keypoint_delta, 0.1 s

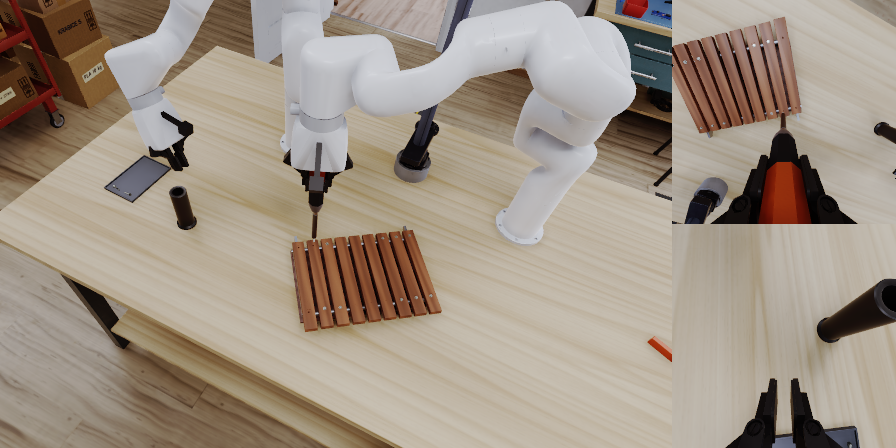R -343 795 821, 34 89 -30, -51 -10 -86, 13. L 10 620 609, 0 100 2, -100 -1 3, 30. Camera 887, 6 78 62, 100 -8 0

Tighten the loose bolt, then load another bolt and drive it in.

R466492478459516516465516523 L500499501530500497469500499
